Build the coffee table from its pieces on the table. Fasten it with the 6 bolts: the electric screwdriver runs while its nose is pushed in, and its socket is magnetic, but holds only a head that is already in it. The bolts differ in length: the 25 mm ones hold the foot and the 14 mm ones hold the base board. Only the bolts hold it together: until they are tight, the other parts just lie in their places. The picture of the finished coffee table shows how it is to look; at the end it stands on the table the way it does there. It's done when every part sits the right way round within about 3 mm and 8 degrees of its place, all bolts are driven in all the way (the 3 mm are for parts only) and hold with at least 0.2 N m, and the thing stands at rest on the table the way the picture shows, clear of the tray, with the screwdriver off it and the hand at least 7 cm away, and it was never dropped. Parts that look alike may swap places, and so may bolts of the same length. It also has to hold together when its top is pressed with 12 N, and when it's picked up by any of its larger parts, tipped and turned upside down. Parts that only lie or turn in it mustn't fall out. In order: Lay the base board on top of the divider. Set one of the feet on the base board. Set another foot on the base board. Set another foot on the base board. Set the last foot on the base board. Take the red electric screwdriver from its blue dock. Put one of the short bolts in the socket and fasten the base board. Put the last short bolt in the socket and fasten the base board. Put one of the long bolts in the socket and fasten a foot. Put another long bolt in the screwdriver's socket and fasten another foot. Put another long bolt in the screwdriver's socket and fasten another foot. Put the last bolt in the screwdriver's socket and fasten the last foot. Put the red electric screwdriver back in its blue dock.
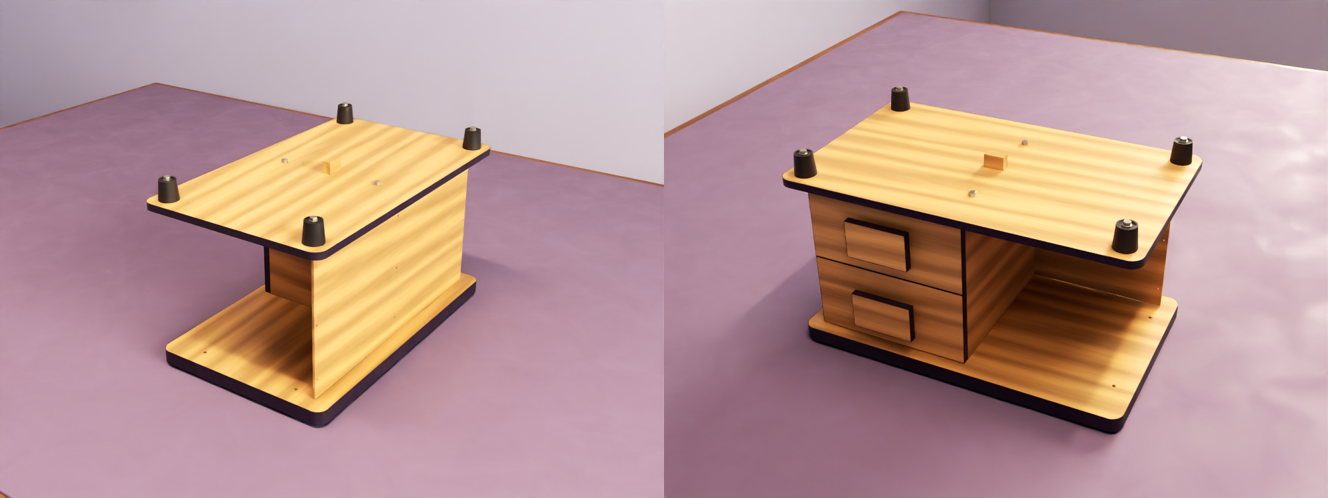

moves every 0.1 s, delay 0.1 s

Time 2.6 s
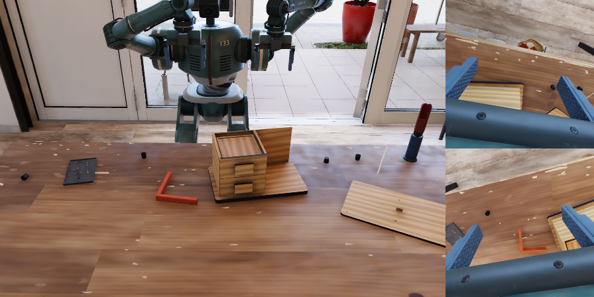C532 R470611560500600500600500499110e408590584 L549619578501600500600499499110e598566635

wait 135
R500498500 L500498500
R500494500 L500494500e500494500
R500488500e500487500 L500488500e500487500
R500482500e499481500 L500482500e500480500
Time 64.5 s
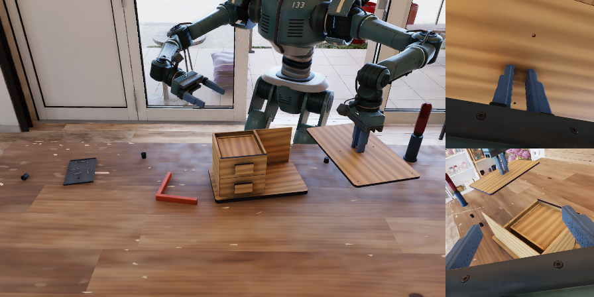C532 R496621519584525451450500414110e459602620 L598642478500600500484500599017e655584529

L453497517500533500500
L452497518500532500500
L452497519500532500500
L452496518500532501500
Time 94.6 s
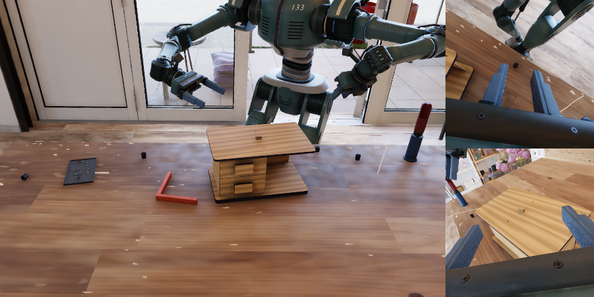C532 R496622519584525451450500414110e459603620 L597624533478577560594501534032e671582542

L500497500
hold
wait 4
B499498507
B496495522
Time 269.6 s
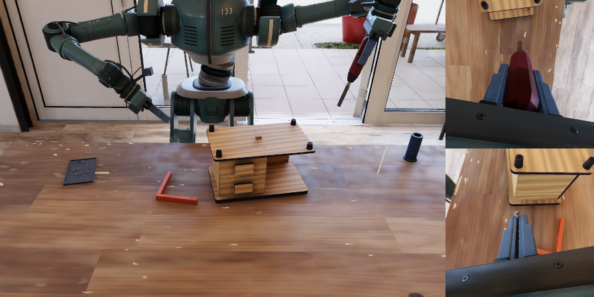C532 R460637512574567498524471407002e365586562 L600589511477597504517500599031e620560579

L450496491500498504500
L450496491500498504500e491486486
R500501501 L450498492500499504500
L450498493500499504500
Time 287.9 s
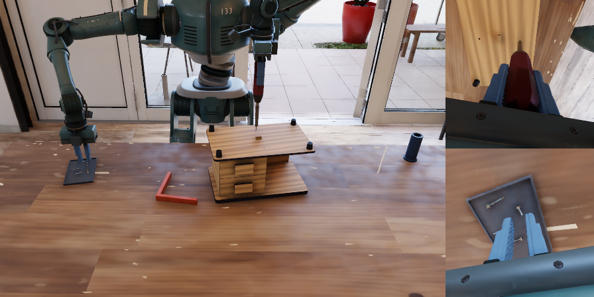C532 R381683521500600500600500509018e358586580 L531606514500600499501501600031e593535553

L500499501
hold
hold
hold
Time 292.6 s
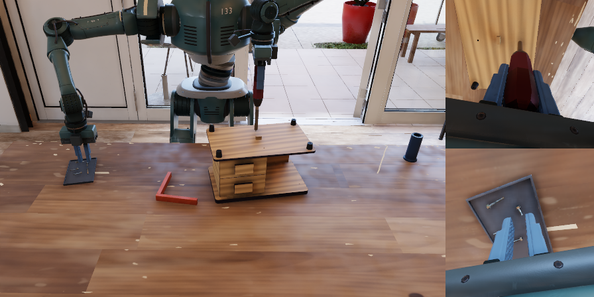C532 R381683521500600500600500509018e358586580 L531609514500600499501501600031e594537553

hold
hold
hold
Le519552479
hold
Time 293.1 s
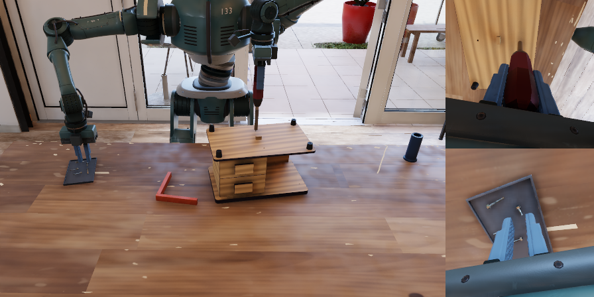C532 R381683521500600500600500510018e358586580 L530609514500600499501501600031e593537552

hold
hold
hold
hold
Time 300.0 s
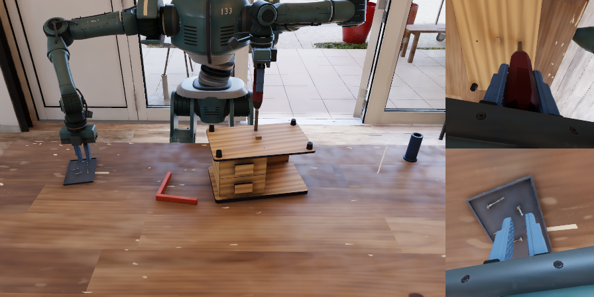C532 R381683521500600500600500509018e358586580 L531611514500600499501501600031e600560544

L500505500
hold
L501506499
hold
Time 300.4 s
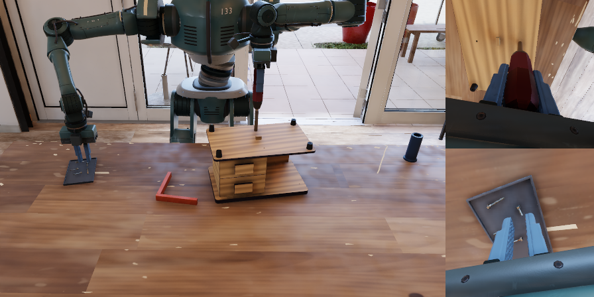C532 R381683522500600500600500509018e358586580 L530611514500600499501501600031e600560544

hold
hold
hold
L500505500
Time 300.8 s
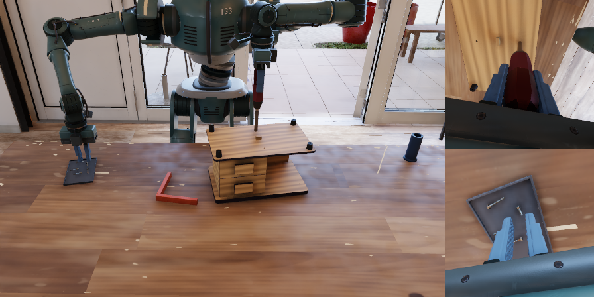C532 R381683522500600500600500509018e358586580 L531611514500600500501500600031e600561544

hold
hold
Le501526494
hold
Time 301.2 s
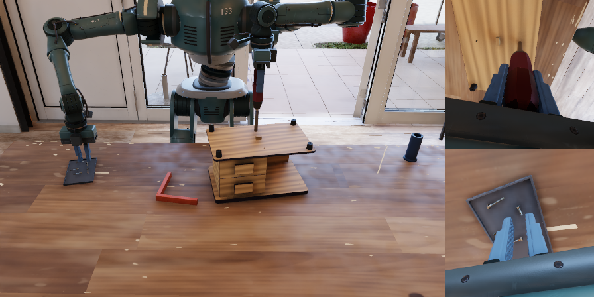C532 R381683521500600500600500510018e358586580 L530611514500600499500501600031e600561544

hold
hold
hold
hold
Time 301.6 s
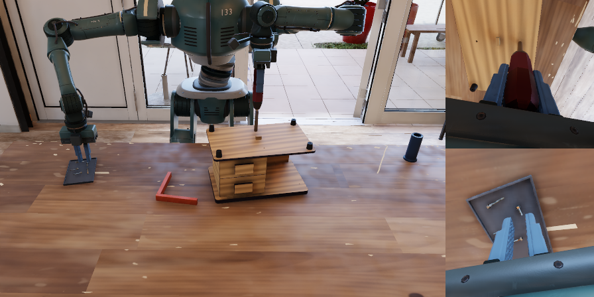C532 R381683521500600500600500509018e358587580 L530611514500600499501501600031e600567542

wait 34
R500501500500500500494 L501503500
R501503499500501500500 L501497500
R501505499500502500500 L501491500
R502507499500503500500 L501488500
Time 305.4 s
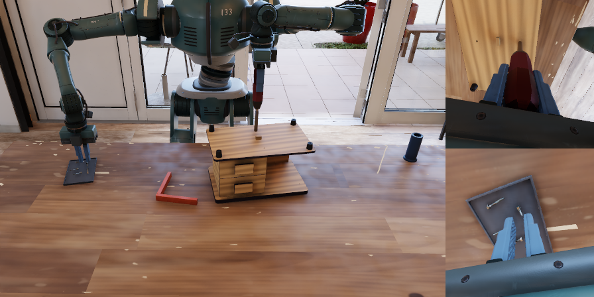C532 R381683521500600500600500509012e358587580 L531611514500600499501501600031e600566542

R502507500 L501485500
R501506501500501500500 L499487500
L499491500
R499501500 L499495500
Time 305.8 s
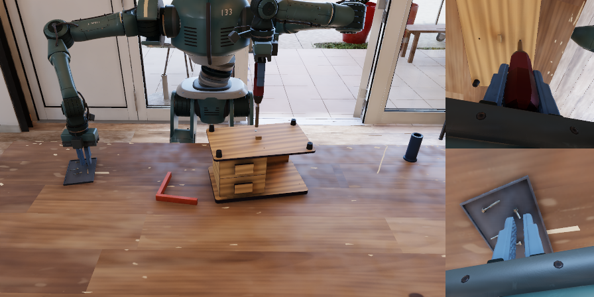C532 R382686521500600500600500506012e358588579 L531606514501600499501501600031e599564542

hold
hold
L500499500
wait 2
R500502500
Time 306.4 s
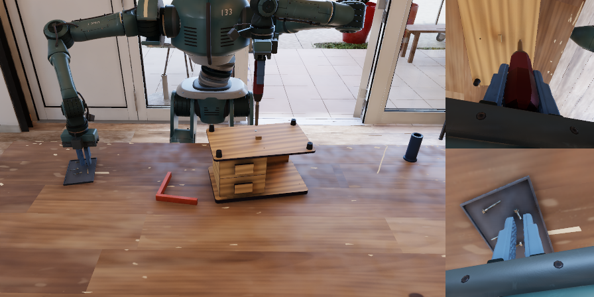C532 R382686521500600500600500506012e358588578 L531605514501600499501501600031e599564542

R500504501
R500506501
R500506500
R501506500
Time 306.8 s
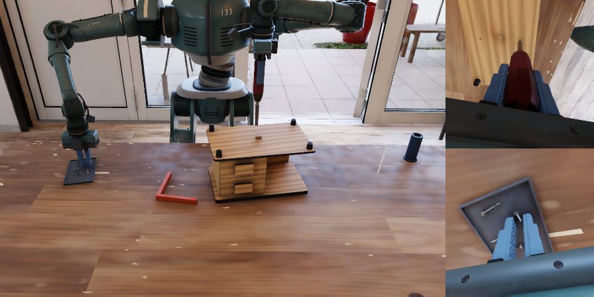C532 R382688521500600500600500506012e359589578 L531605514501600499501501600031e599564542

R501506500
R500500500
hold
hold
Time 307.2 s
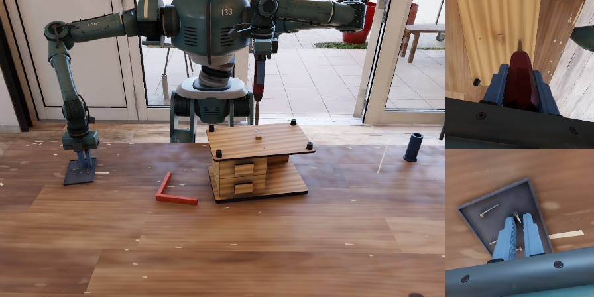C532 R382689521500600500600500506012e359589577 L531605514501600499501501600031e599564542

hold
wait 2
R500500500500500500488
hold
hold
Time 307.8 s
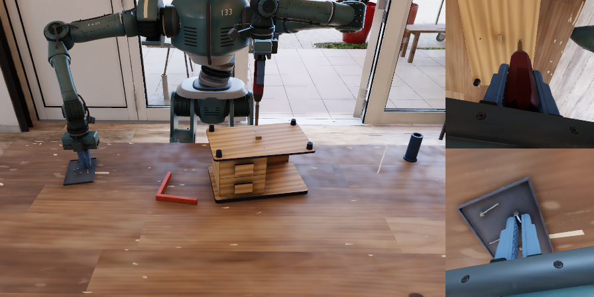C532 R382689521500600500600500506003e359589577 L531605514501600499501501600031e599564542

hold
hold
hold
hold
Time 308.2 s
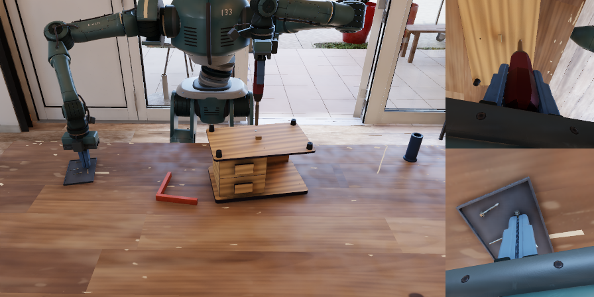C532 R382689521500600500600500506002e359589577 L531605514501600499501501600031e599564542

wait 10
R500497501 L500496500
R500493501 L500492500
R500484500 L495485500500500502500
R501474499 L488479501500500505500
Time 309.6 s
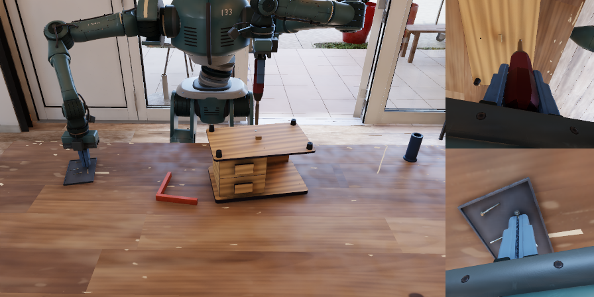C532 R382687521500600500600500506002e359588578 L531604514500600499501501600031e599563542

R504465499501502500500 L481475501500500507500
R509460499503505500500 L476473499500500509500
R520462497507512500500 L474476499500500510500
R533469496511520499500 L473480501500500511500
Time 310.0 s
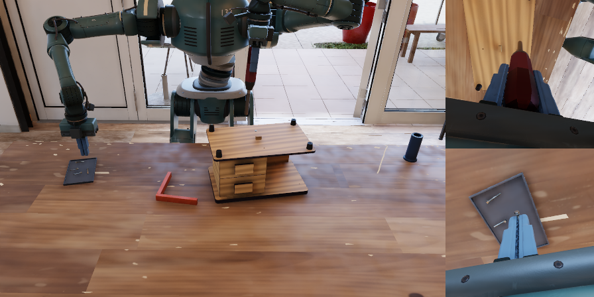C532 R383674521500600501600500503002e357585583 L523594514491600499501501600031e596560540

R541474495513524498500 L471485501500500511500
R542475494514526497500 L470490500500500512500
R542475493514526495500e511496470 L468495499500500512500
R543476493513524493500 L468499499500500512500
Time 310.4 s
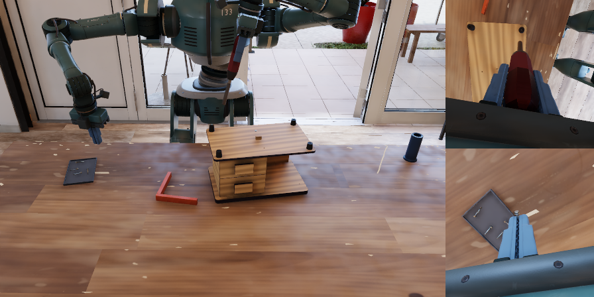C532 R399661519506598518595500470002e360585572 L511588514475597499501501600031e592560538

R544476494511522491500 L468504500500500512500
R544477494510520490500 L469511501500500512500
R544476494508518488500 L472513501500500511500
R544476495506517486500e504498493 L475512501501500510500
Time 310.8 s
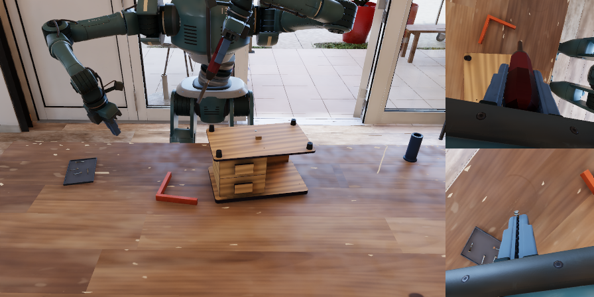C532 R417651517525592529580498440002e365584562 L498590514459591499500501600031e589563534

R546477496504517485500 L481508500500500507500
R547479495502517484500 L488505501500500505500
R549483495500518483500 L493507501
R551485494498520483500 L494509500
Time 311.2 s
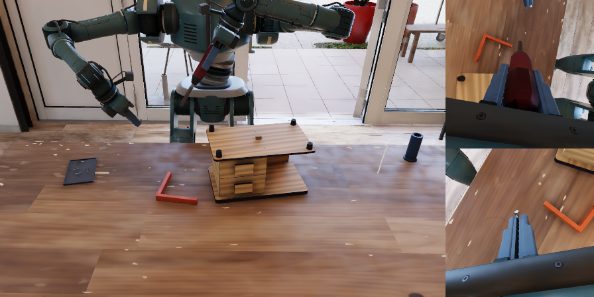C532 R437641515550582526561488422002e366584560 L489594514449586500500501600031e587567532

R547489495497519484500e497503504 L493510501
R540491496496516486500 L494509501e496504499
R530493496495512490500 L496506500
R520496497496508494500
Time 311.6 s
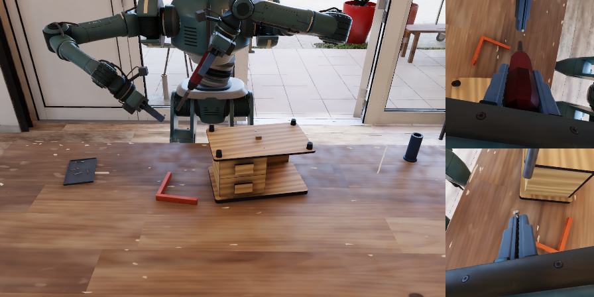C532 R457637513572569508534474410002e365586561 L486598514449586500500500600031e586570531

R511499498497504496500
R504500499499502498500
R500499500
hold
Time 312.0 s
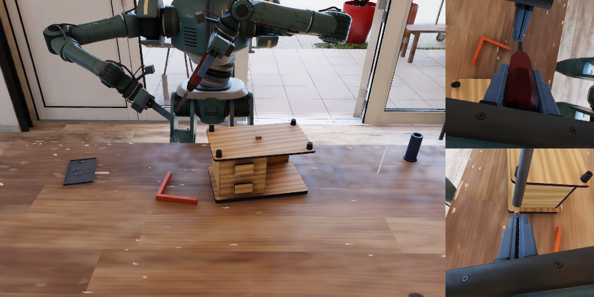C532 R463635512577564499525469409002e365587561 L486599514449586500500500600031e586569531

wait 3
R500501500
hold
R500500500
hold
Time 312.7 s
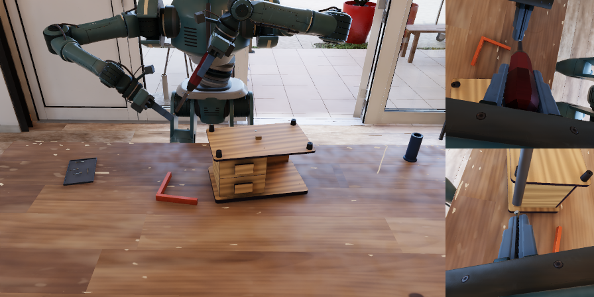C532 R462635512577564499525469408002e365587562 L486599514449586500500500600031e586569531

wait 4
R501500501
R502499502
R503498503
R503497501
R503497500
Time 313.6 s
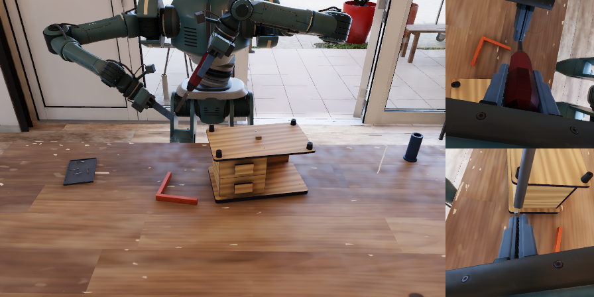C532 R463635513577564499525469408002e365587561 L486599514449586500500500600031e586569531

R503496499
R503496500
R502496500
R502496501
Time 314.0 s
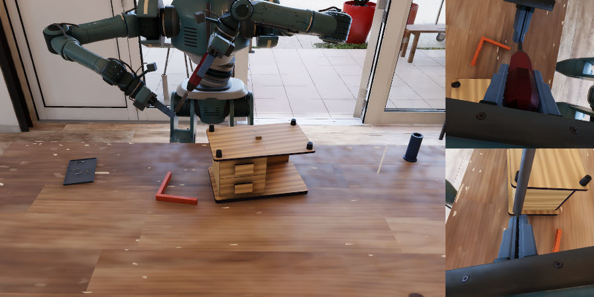C532 R464634512576564499525469408002e366587561 L486599514448586500500500600031e586569531

R500500500
hold
hold
hold
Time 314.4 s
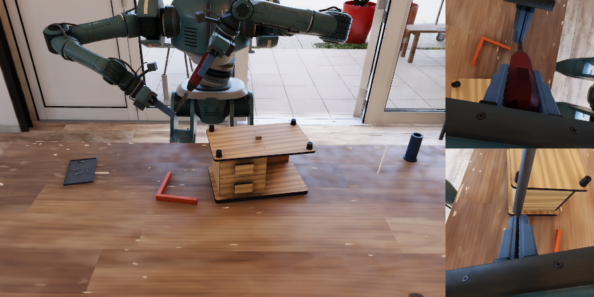C532 R464634512576564499525469408002e366587561 L486599514448586500500500600031e586569531

hold
hold
L500499500
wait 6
R500500500501501500500
R501500500504503500500
R501500501508507500500
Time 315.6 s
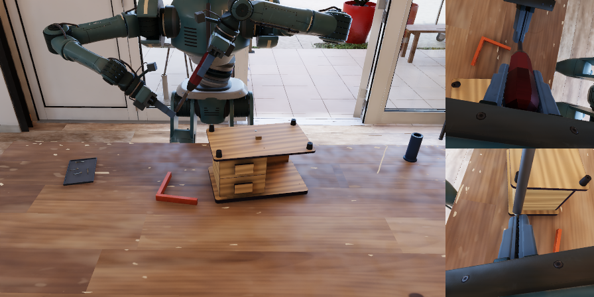C532 R464634512576564499524470408002e366587561 L486599514448586500500500600031e586569531

R501499501511509500500
R500499501511510500500
R500499501510509499500 L499500501498505501500
R500499501508507499500 L499500501488521501500
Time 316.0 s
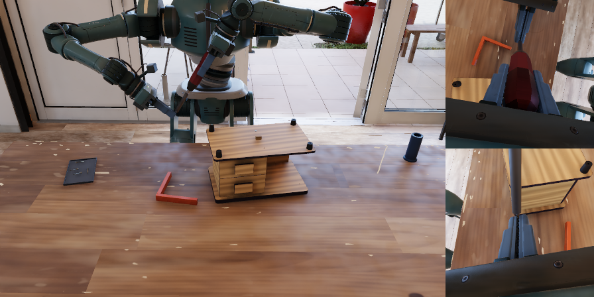C532 R464634513576565499512484402002e366586560 L486598514449586499501501600031e586569531

R500499501505504499500 L499500500478538501500
R501500501504503500500 L499500500473546501500
R501500501503503500500 L499500499472548501500
R501499500503503500500 L499500499472548501500
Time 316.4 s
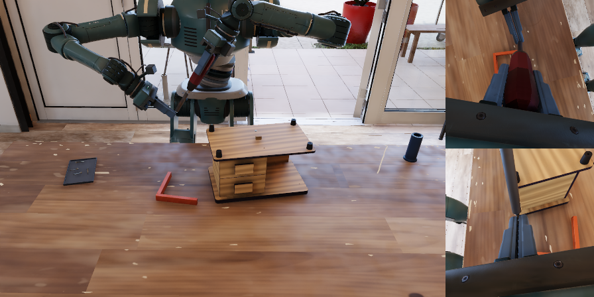C532 R464634513576565499506492400001e365586561 L486598513448586499550531581031e585572530

R501499500504503499500 L498500499472547501500e497507498
R501499501505504499500 L498499500472547501500
R501499502505504500500 L498499500475543501500
L499499500485526501500
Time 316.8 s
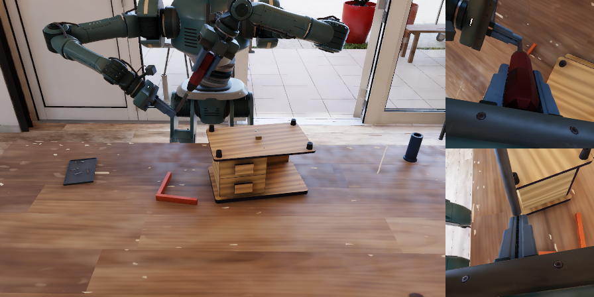C532 R464633514576565499501498400002e365586561 L486598513448586499585551513031e584575529

L500500500494509501500
hold
hold
L499499500
hold
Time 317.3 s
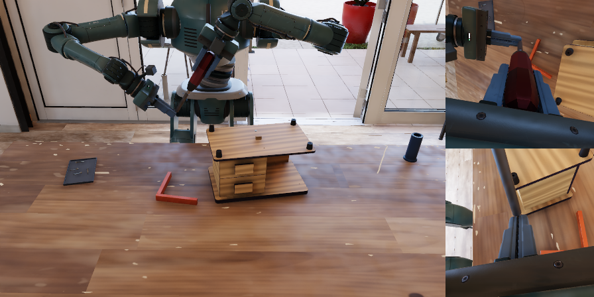C532 R465633514576565499500500400001e365585561 L486598513448585499585552496031e583577529

hold
R500500500
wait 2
R501500500500501500517
hold
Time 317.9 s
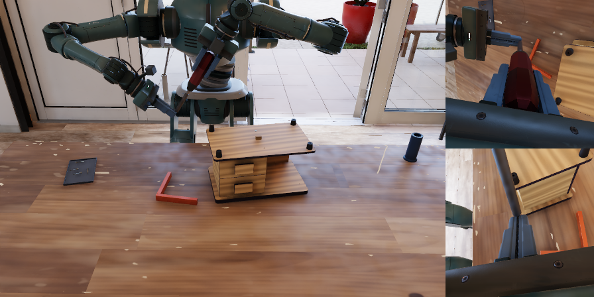C532 R465633514576565499499500400001e365585561 L486598513448585499585552496031e583577529

hold
hold
hold
hold
hold
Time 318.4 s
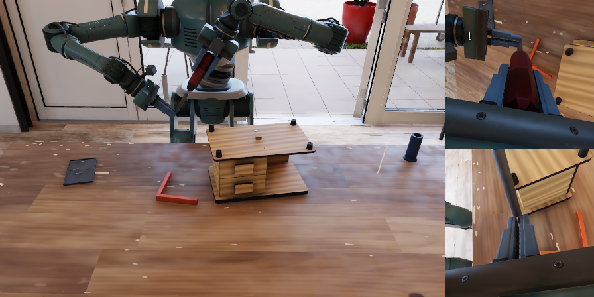C532 R465633514576565499499500400009e365585561 L485598513448585499585552496031e583577529

hold
hold
hold
hold
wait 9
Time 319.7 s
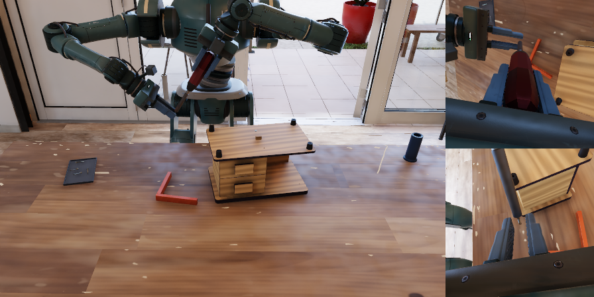C532 R465633514576565499499500400018e365585561 L485598513448585499585552496031e583577529

hold
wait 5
L501498500502498500500
L505492500510485500500
L511486500518471500500
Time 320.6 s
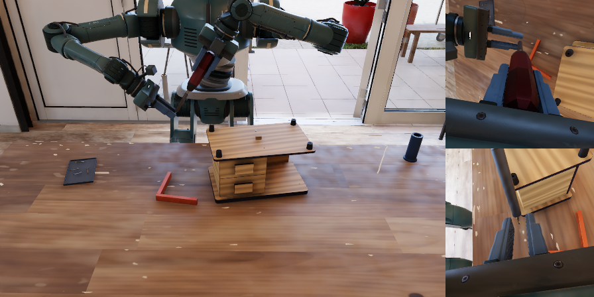C532 R465633514576565499499500400018e365585561 L486598513448585500585552500031e583577529

L517484499521462498500
L521486498521458496500e513480510
L526492495521454494500
R498501500500499500500 L531497493520451492500
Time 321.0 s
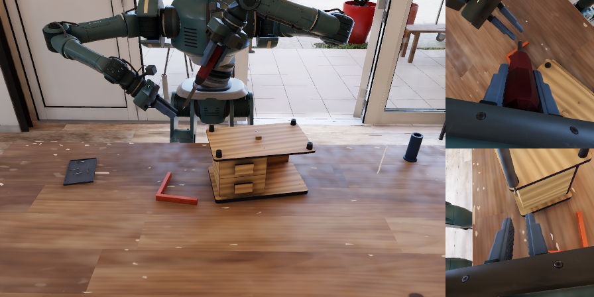C532 R465633514576565499499500400018e365585561 L493592512452588497569540560031e587571532

R492502500500499502500 L533501492520449492500
R484503499500498504500 L531502490519447492500
R471504498500496508500 L530502489517447493500e507484509
R460506497500495511500 L529501487515449492500
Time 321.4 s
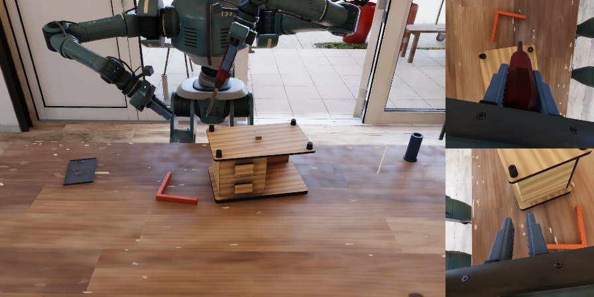C532 R460634513573568501501500400018e365585562 L507593509467594493508511599031e592565537

R453507497499494514500 L530501484510463492500
R451509498499494514500 L530503482506478491500
R452513499499494514500 L532503480504486490500
R453517500499494514500 L532504479504488489500
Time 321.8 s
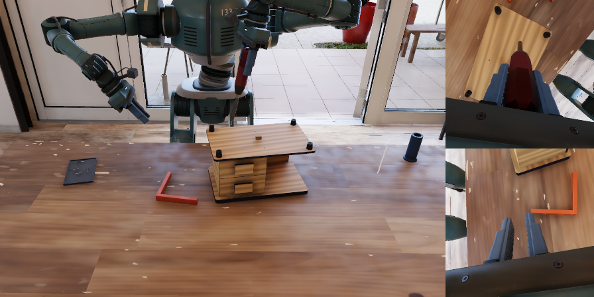C532 R440638512559581505510499400018e362583567 L520595502483598493461500592031e594560539

R454521500498494514500 L533505477504489490500
R456524499498494513500 L532506477504489491500
R456526499498494513500e498499505 L526509482504491493500
R455526498498495513500 L517512488503494495500
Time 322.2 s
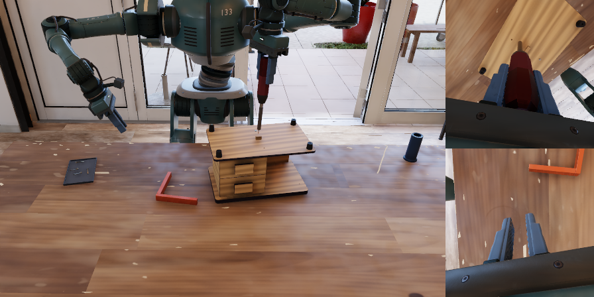C532 R421647512542591507518499402018e360583571 L534597492497600498446500584031e593560538

R455525497497495513500 L508514494
R456525496497495513500 L502513499
R456525496497494513500 L499509501
R456526497497494513500 L499505501
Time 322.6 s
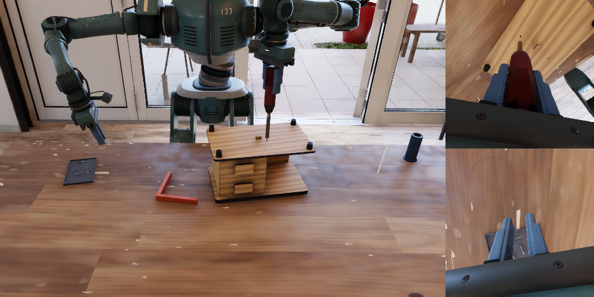C532 R402658510524597506526500403018e360583573 L537603490501600500443500582031e593562538

R456527498496495512500
R457526498496495512500
R462527499496495511500
R469528500497496509500 L500499500
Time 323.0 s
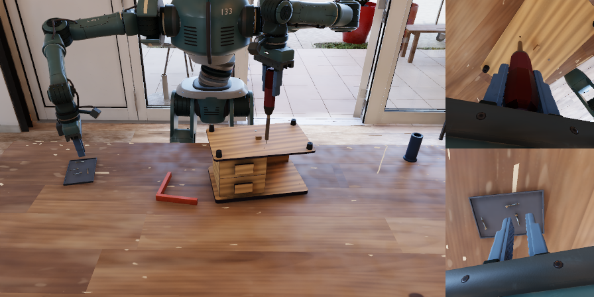C532 R383669509506600502534500406018e360585574 L537604490501600500444500583031e593563538

R482529501498498505500e502504495
R493527502
R498520501
R499513501
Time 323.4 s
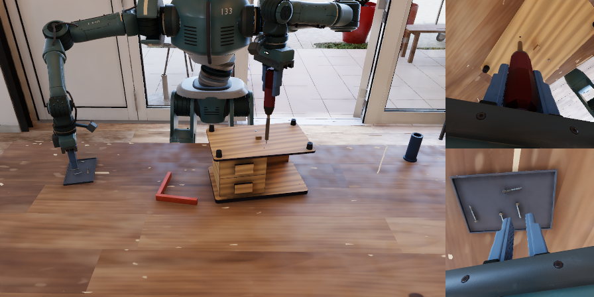C532 R377681509500600500537500407018e361588572 L537604490500600500444500583031e593563538

hold
R500501500
hold
R500500500
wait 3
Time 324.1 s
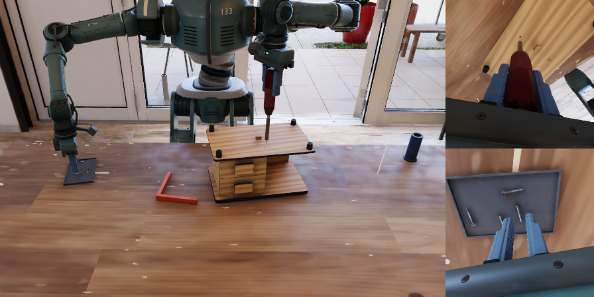C532 R377683509500600500537500407018e361588571 L537604490500600500444500583031e593563538

hold
hold
hold
hold
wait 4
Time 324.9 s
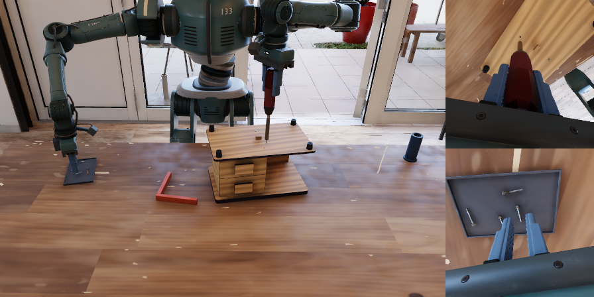C532 R377683509500600500537500407018e361588571 L537604490500600500444500583031e593563538

hold
hold
hold
hold
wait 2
